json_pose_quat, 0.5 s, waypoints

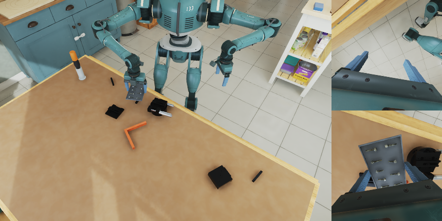R 478 -197 117, -1 0 -100, 0 100 0, 96. L 351 288 164, 0 0 -100, -94 -34 0, 100. Base. Camera 1343 108 1019, -63 -9 -77, -15 99 0
{"right": {"position": [0.478, -0.197, 0.117], "rotation": [0.004, 0.000, -1.000, 0.000], "gripper": 0.096}, "left": {"position": [0.351, 0.288, 0.164], "rotation": [0.002, -0.820, 0.573, 0.000], "gripper": 0.100}, "base": [0.000, 0.000, 0.000]}

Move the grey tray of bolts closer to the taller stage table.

{"right": {"position": [0.478, -0.196, 0.120], "gripper": 0.086}, "left": {"position": [0.351, 0.289, 0.163], "rotation": [0.002, -0.819, 0.573, 0.000]}, "base": [0.023, 0.057, -0.244]}
